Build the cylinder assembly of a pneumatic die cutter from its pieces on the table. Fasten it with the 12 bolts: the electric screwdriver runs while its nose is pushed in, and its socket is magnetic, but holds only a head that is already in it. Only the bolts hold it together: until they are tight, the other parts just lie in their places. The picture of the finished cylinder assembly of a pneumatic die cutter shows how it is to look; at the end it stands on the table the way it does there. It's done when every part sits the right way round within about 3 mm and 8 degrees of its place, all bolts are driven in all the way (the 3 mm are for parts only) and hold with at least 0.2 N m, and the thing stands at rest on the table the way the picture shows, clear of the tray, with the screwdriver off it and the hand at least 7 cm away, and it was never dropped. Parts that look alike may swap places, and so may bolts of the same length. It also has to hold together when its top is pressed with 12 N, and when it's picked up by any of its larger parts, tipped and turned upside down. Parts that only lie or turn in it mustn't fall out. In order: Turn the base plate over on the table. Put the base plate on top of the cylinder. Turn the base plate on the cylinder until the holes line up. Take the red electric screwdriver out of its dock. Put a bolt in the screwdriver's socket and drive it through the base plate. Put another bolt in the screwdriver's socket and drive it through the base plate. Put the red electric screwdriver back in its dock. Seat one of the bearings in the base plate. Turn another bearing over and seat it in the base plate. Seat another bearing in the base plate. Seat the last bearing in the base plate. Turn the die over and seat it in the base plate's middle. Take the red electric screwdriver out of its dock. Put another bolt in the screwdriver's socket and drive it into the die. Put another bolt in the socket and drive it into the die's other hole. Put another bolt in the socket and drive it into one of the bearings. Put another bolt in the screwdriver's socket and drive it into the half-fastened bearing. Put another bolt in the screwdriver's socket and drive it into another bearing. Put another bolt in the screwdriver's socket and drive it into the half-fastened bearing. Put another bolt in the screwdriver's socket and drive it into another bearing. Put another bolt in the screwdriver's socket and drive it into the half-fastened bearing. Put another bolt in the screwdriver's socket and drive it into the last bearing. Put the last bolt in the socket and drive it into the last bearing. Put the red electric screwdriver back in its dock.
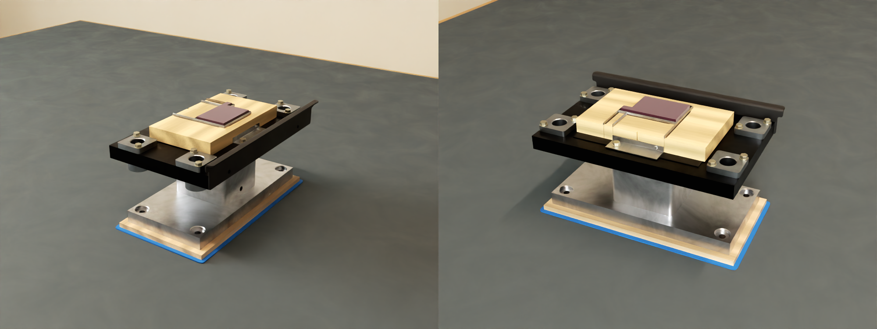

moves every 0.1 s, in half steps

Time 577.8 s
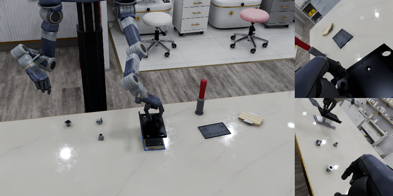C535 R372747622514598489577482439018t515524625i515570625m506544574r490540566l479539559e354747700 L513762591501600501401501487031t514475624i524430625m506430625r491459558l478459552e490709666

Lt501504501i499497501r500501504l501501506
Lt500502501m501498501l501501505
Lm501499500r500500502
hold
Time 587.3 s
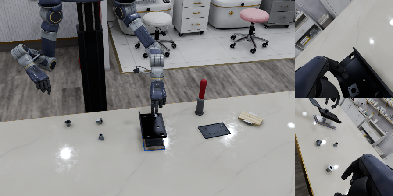C535 R372746622514598489577482439018t515524625i515570625m506544574r490540566l479539559e354747700 L513750591500600500496500600039t515480625i523426626m507426625r491460566l479461559e516721691

L500528503500504500500
L500532503500504500500
L499528501
L499520501
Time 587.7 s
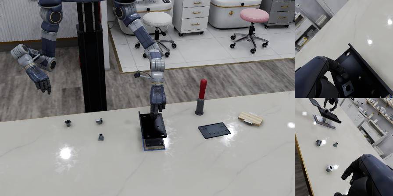C535 R372746622514598489577482439018t515524625i515570625m506544574r490540566l479539559e354747700 L513756591500600501498499600039t515480625i523426626m507426625r491460566l479461559e514723693

L499512501
L500506503
L501504504
hold
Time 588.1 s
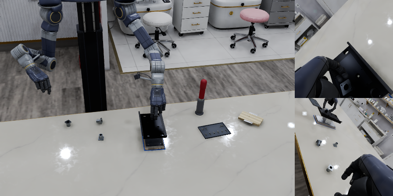C535 R372746622514598489577482439018t515524625i515570625m506544574r490540566l479539559e354747700 L514758591500600500498500600039t515480625i523426626m507426625r491460566l479461559e514724693

hold
hold
hold
hold
hold
hold
hold
L499498501
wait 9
L499498501499502501500
Lt500497500i500503500m500502501
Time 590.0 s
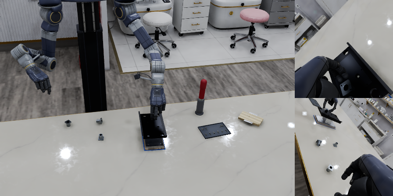C535 R372746622514598489577482439018t515524625i515570625m506544574r490540566l479539559e354747700 L513758591499600500499500600039t515480625i523427626m507426625r491460566l479461559e514724693

L500500500t500494500i500506500m500504501
Lt500494500i500506500m500505500
Lt500495500i500506500m500506500
Lt500495500i500506500m500506500
